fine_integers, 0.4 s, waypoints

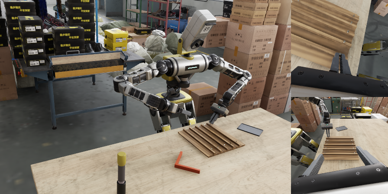R 390 -282 242, 2 89 -46, 98 8 20, 100. L 279 79 39, 8 -66 -75, -99 -15 3, 6. Base. Camera 1439 -1162 897, -78 48 -39, 50 86 5
39029,-28195,24182,-14153,-17395,-10788,9987,27914,7872,3910,19464,-16530,7105,598,0,0,0

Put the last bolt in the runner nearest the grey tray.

38933,-28223,24182,-14153,-17394,-10790,9987,27896,7874,3863,19462,-16537,7099,1998,-4,-9,4
